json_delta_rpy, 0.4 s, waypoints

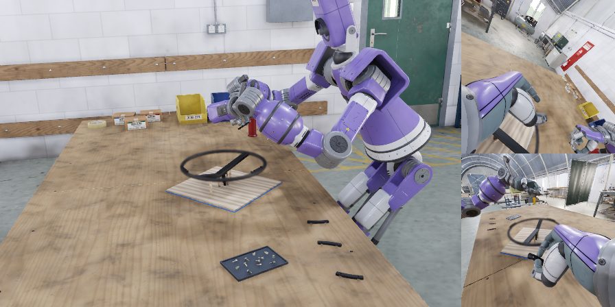R 455 -143 154, -35 50 -79, 72 69 12, 1, tips 18 34 106, 19 56 108, 6 44 66, -10 42 59. L 579 98 279, -18 -92 -36, -98 13 17, 17, tips 15 -24 125, 15 -69 125, 7 -43 74, -10 -40 66. Base. Camera 745 1621 646, -12 -94 -32, -99 14 -4

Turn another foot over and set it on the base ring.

{"right": {"position": {"x": 59.3, "y": 62.3, "z": 50.0}, "rotation": {"roll": 13.4, "pitch": 20.7, "yaw": -16.9}, "grip": 0.00, "thumb": {"thumb_x": 0.1, "thumb_y": 2.6, "thumb_z": -1.6}, "index": {"index_x": 0.2, "index_y": -3.1, "index_z": -1.6}, "middle": {"middle_x": 0.0, "middle_y": 0.0, "middle_z": 0.5}, "ring": {"ring_x": 0.0, "ring_y": 0.0, "ring_z": -0.1}}, "left": {"position": {"x": 15.1, "y": -36.5, "z": -18.0}, "rotation": {"roll": -17.0, "pitch": 14.0, "yaw": 10.6}, "grip": 0.17, "thumb": {"thumb_x": 0.1, "thumb_y": 0.1, "thumb_z": 0.0}, "index": {"index_x": -0.1, "index_y": 0.4, "index_z": 0.0}, "middle": {"middle_x": -0.1, "middle_y": -0.4, "middle_z": -0.2}, "ring": {"ring_x": 0.0, "ring_y": 0.0, "ring_z": 0.1}}, "base": {"forward": -0.3, "left": -0.1, "turn_left": 0.0}}
